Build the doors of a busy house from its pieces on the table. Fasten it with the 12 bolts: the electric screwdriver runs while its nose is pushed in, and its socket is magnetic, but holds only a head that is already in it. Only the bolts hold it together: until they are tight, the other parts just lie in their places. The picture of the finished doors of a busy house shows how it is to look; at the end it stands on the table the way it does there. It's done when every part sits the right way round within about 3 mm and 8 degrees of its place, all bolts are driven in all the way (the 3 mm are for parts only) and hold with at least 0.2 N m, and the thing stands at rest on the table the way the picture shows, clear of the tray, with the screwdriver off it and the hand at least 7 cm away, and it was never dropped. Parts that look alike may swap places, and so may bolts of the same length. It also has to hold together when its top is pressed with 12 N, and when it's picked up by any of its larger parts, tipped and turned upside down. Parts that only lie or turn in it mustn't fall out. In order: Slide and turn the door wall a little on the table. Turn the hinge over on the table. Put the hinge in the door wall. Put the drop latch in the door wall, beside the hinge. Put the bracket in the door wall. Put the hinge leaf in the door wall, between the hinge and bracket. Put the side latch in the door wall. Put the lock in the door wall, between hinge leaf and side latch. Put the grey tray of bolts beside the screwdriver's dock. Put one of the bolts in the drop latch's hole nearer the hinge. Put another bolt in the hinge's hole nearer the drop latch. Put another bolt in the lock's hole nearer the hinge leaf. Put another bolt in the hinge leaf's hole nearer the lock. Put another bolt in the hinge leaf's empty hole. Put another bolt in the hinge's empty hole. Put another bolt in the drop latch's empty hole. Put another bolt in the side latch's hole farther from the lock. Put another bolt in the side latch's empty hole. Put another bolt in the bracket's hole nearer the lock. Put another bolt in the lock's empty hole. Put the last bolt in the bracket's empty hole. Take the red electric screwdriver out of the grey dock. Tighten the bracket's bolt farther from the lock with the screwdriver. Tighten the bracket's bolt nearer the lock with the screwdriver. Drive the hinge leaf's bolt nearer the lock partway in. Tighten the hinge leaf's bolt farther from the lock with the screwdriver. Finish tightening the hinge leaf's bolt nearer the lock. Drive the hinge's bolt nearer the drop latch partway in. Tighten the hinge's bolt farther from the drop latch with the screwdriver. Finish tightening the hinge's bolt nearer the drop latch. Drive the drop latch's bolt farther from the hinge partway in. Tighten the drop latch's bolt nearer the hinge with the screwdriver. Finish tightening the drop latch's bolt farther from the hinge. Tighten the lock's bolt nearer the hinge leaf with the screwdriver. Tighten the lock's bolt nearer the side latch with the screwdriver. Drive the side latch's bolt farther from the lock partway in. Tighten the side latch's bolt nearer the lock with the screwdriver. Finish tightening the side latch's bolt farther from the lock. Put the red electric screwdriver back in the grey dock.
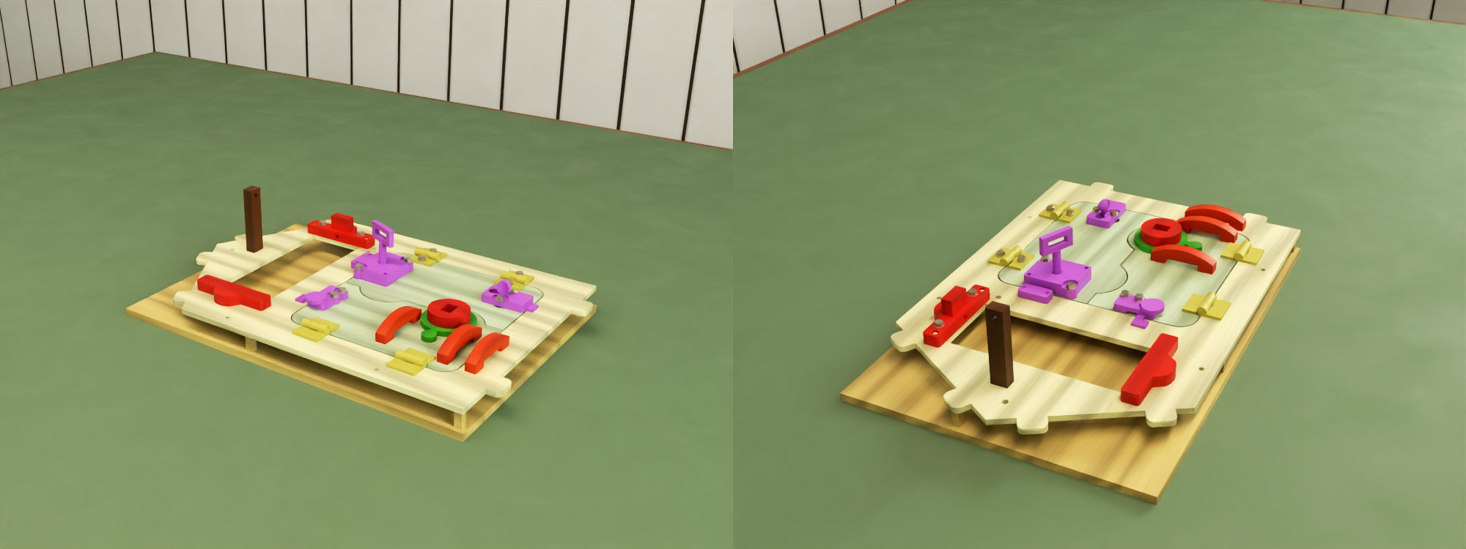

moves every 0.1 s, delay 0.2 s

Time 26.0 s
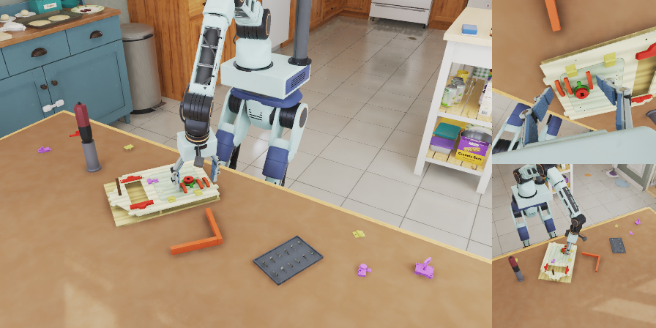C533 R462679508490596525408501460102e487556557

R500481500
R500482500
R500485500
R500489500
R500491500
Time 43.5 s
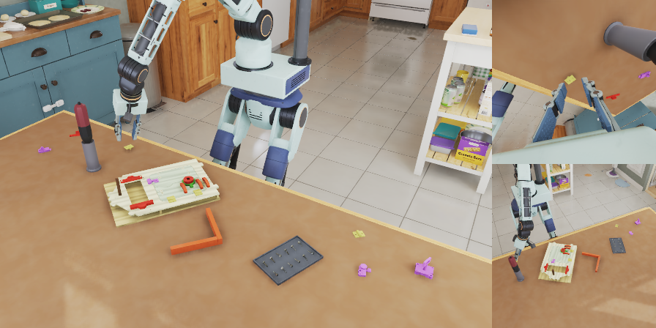C533 R399674567470589535411487457039e469545572

R503508501515493507500
R503508501516493507500
R503507501516493507500
R503507501516494506500
R503507500515495506500
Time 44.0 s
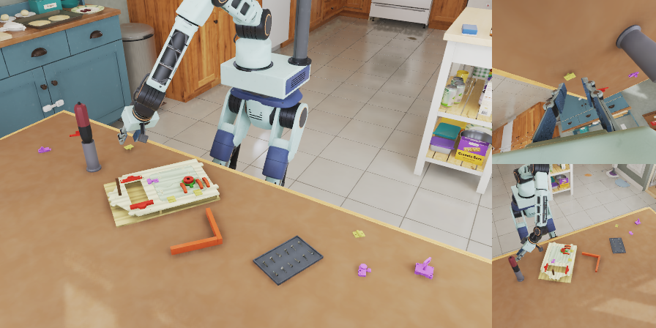C533 R401677567455573551419490442039e478556559

R502507500512496504500
R502507501510496503500
R501506501507497502500
R502506501505499502500
R501506501503499501500
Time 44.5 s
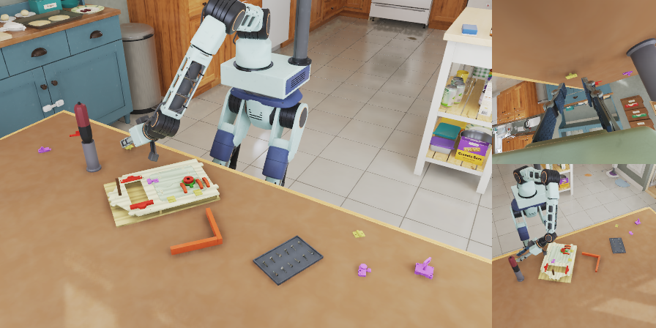C533 R402682568443553563426500433039e486573549

R500506500
R500504500
R500501500500500500500
hold
hold
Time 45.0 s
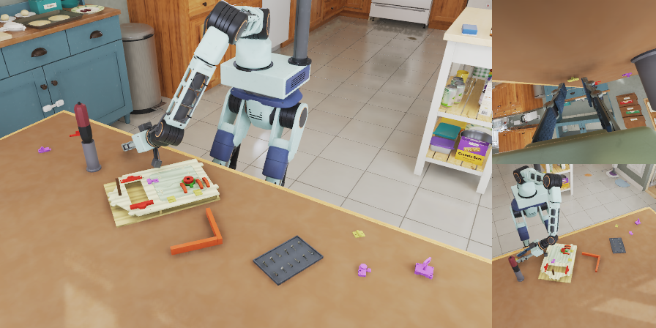C533 R402684568442550564427501432039e487576548

hold
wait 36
R499502501502500501500
R498503502503500503500
R498503502503500504500
R498503502503500503500
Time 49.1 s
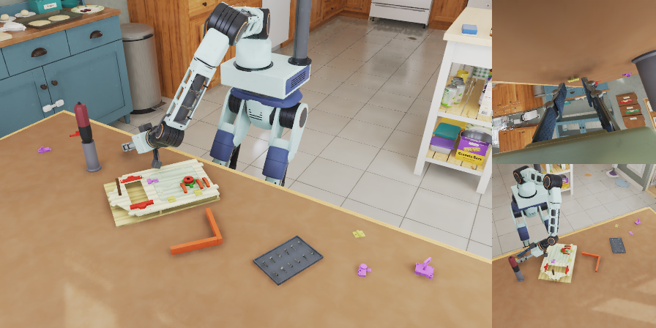C533 R402685568441548565426501432039e487577548

R497503503503500502500
R496503503502500502500
R497503503
R498502503
hold
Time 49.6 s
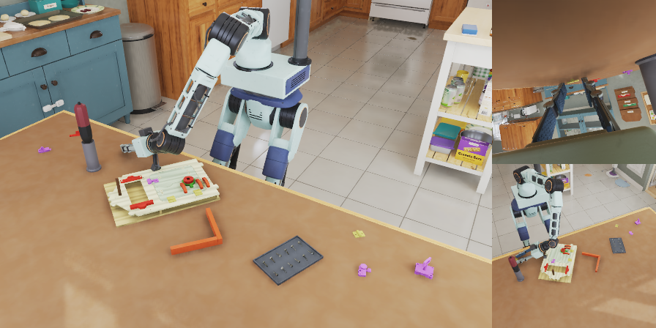C533 R401686570439542567426501432039e487584546

hold
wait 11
R499501501
R498501501
R498501501
R499501501
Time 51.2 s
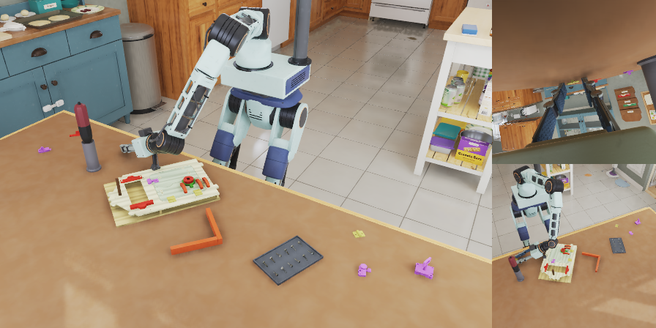C533 R400687571439542567426501432039e487585546

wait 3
R499501501
hold
R499501501501500500484
hold
R500501501
hold
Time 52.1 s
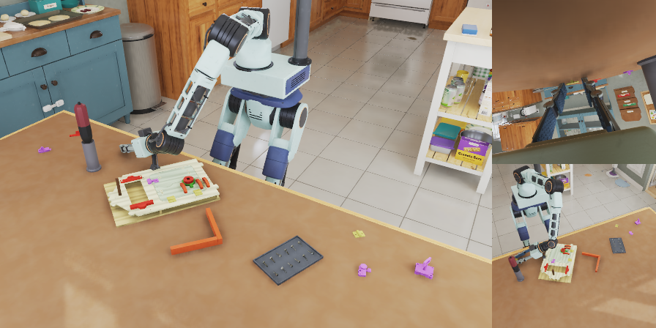C533 R399687571438541567427501432039e487585546

hold
hold
R500502501500500499496
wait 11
Re492496503
hold
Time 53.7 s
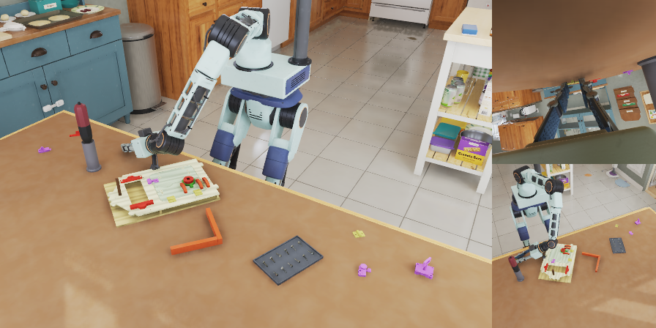C533 R399687571438541567427501432027e487585546

hold
hold
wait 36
R500501500
R500497501
R500492501499500499500
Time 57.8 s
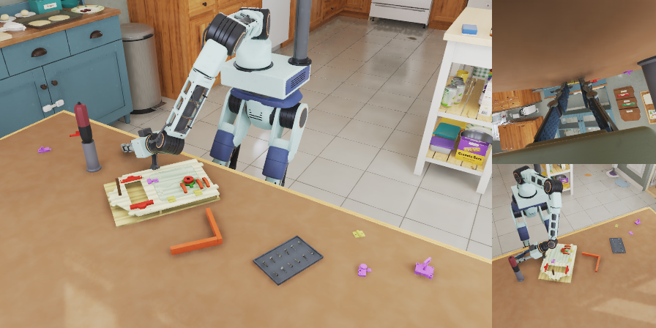C533 R399687571438541567427501432027e485584547

R500488498497500497500
R502487496495500493500
R502487496493500489500
R501489496490500486500
R501491495489500484500
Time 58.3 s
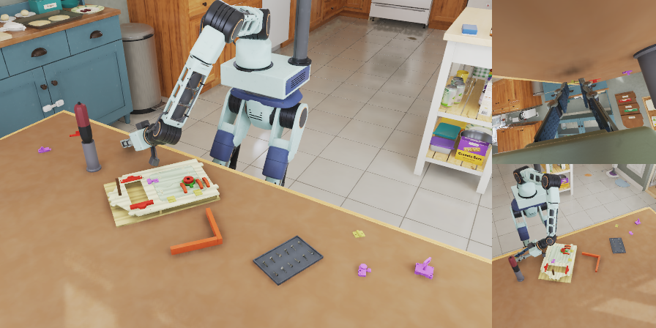C533 R400682570442549564427503432027e484576549

R501493495489500484500
R501494495489500485500
R501495495489500485500
R501496495488499485500
R500496496488499485500
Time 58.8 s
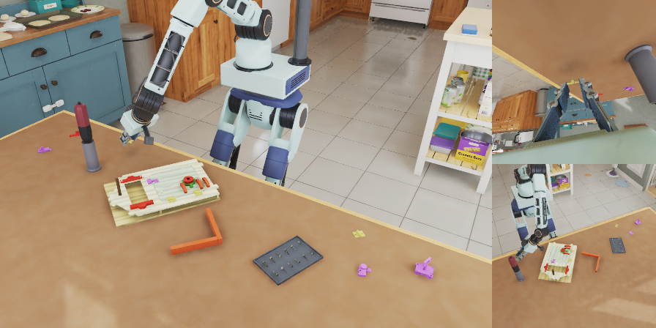C533 R401677567460576551429510430027e472555562

R500496496488499485500
R500497495488499485500
R501498495488499485500
R501499496488499485500
R500500496488499485500
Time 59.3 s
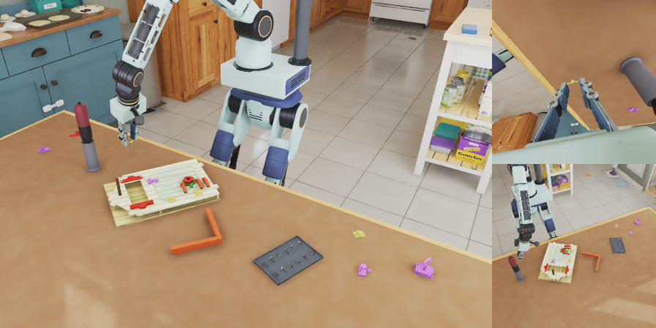C533 R401675565483593532434513426027e458545580

R500500496488499485500
R500501496488499485500
R501501496487499485500
R501502496487499486500
R500502496487499486500
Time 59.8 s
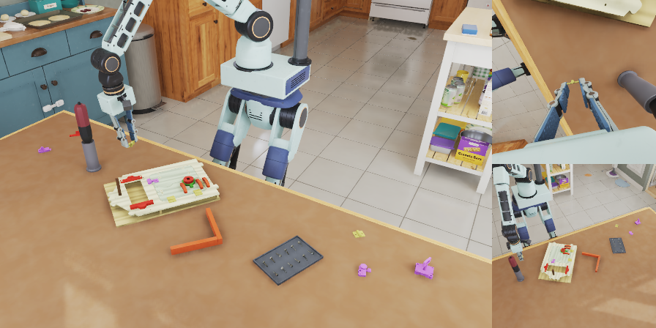C533 R401674562512599508440514421027e441547601

R501503496487499486500
R501504495487499486500
R501505495487499486500
R500505496487499486500
R501506497487499487500
